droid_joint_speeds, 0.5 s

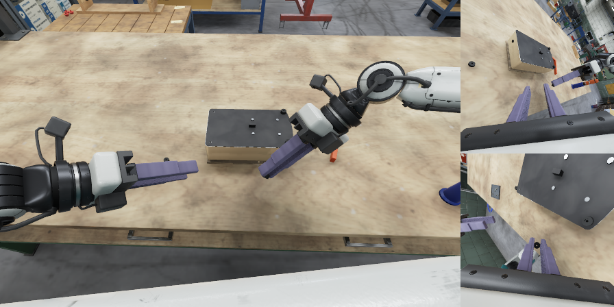R joints 95 59 -111 112 -55 51 24, 377 -116 861, -14 64 -76, 12 -75 -65, 15. L joints 75 73 -98 143 -128 25 -94, 364 64 909, 38 -75 -54, -14 -62 77, 34. Torso joints 312. Base. Head -5 55. Camera 142 -7 1271, 58 -5 -82, -9 -100 0

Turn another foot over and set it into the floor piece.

[-0.19, -0.30, 0.09, -0.43, 0.48, 0.19, 0.13, 0.92, -1.39, -0.16, 0.76, -0.16, -1.27, -0.46, 0.21, 0.74, 0.024, 0.000, 0.000, 0.000, 0.00, 0.00]
